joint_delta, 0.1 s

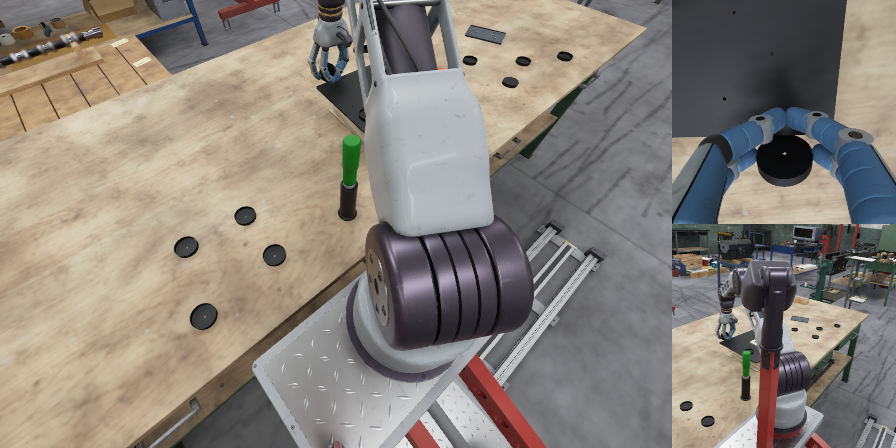R joints 31 57 63 0 60 -115, 907 -367 113, 0 0 -100, 9 100 0, 0, tips 18 -4 146, 18 8 147, -18 32 146, -18 -32 146. Torso joints 405. Base. Head -40 58. Camera 266 146 601, 40 -33 -85, -64 -77 0

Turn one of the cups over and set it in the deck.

R504485534500482496500t500503499i500496499m500496499r500504500
